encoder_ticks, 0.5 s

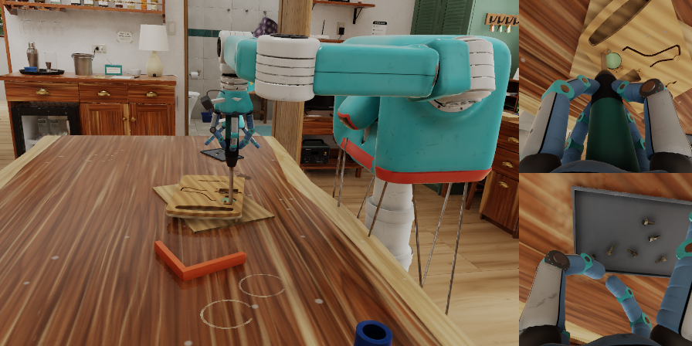R joints 37 88 -55 100 -93 68 -63, 387 -513 796, 0 0 -100, -10 -100 0, 7, tips 0 -10 111, 96 0 109, 0 10 111, -92 0 112. L joints 87 30 -68 97 -90 92 85, 422 29 940, 0 -5 -100, 100 3 0, 20, tips 0 17 122, 17 0 122, 0 -17 122, -18 0 122. Torso joints 400. Base. Camera 477 953 1166, -12 -95 -30, -99 12 5
2472,3054,1422,3185,995,2823,1333,7,0,-10,111,96,0,109,0,10,111,-92,0,112,3042,2394,1275,3152,1021,3091,3018,20,0,17,122,17,0,122,0,-17,122,-18,0,122,400,0,0,2048

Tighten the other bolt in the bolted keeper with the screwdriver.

2476,3062,1426,3192,1002,2830,1334,7,0,-11,111,96,0,109,0,10,111,-96,0,109,3065,2404,1255,3154,1043,3073,3021,6,1,-6,108,-17,-3,97,5,20,93,20,-3,86,394,0,0,2048
